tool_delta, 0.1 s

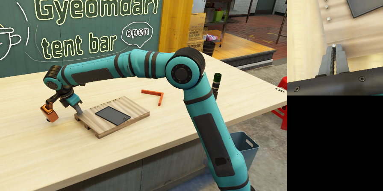R -262 679 1075, 31 90 31, 69 1 -72, 6. Base. Camera 725, 3 47 88, 100 -7 0

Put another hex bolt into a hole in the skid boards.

R499500502500500500494 B500500500
